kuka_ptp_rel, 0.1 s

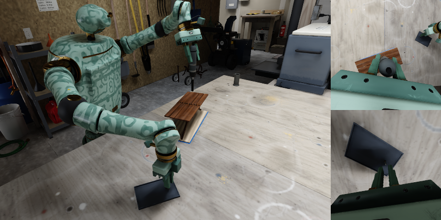R joints 95 45 -99 59 119 -89 52, 611 -400 45, 0 0 -100, 19 98 0, 14. L joints 122 13 -83 68 128 -102 50, 617 11 373, 31 -26 -91, -64 -77 0, 31. Torso joints 245. Base. Camera 782 -847 601, -30 82 -48, 95 31 -6

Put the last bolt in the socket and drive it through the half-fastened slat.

L: GRIP(0.0)
